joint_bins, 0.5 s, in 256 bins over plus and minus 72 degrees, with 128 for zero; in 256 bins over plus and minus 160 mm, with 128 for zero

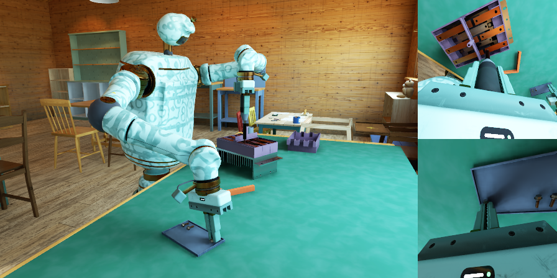R joints 69 68 -79 81 95 -74 145, 514 -495 18, 16 -6 -99, -94 31 -17, 3. L joints 109 19 -85 105 140 -117 -24, 424 27 269, -1 -1 -100, 50 -87 0, 37. Torso joints 275. Base. Camera 800 -1144 445, -41 88 -23, 91 41 -1

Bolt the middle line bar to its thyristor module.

128 128 128 128 128 128 128 0 127 128 128 128 126 129 128 62 128 128 128 128
